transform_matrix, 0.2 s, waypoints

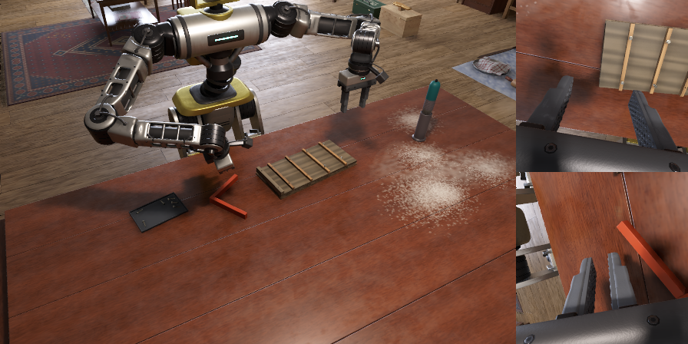R 321 -108 94, -48 29 -83, 87 0 -50, 15. L 360 320 199, 0 0 -100, 0 -100 0, 60. Base. Camera 1241 -427 880, -69 32 -65, 43 90 -1
right matrix: 0.147 0.866 -0.478 0.321 0.956 -0.001 0.292 -0.108 0.252 -0.500 -0.829 0.094; gripper: 0.015
left matrix: 1.000 0.000 -0.001 0.360 0.000 -1.000 0.003 0.320 -0.001 -0.003 -1.000 0.199; gripper: 0.060
base: 0.000 0.000 0.000

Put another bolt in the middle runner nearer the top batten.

right matrix: -0.188 0.840 -0.508 0.321 0.914 0.339 0.222 -0.146 0.359 -0.423 -0.832 0.091
left matrix: 1.000 0.000 -0.001 0.359 0.000 -1.000 0.003 0.320 -0.001 -0.003 -1.000 0.199
